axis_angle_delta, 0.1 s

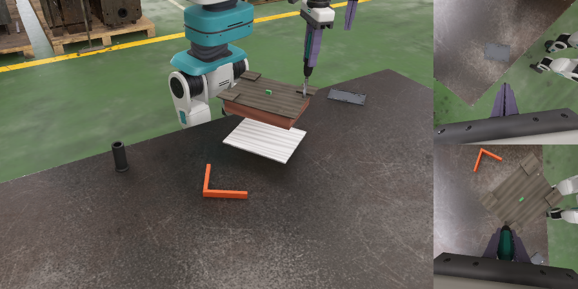R 583 -101 316, 0 0 -100, -87 49 0, 27. L 400 390 261, -1 1 -100, -76 -65 0, 2. Base. Camera 1230 -1032 802, -61 52 -59, 65 76 0

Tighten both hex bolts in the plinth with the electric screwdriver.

right position: -0.1 -0.1 0.7; rotation: -0.15 0.13 0.98 2.5; gripper: 1.7
left position: 0.0 0.0 0.0; gripper: 0.0
base: 0.0 0.0 0.0
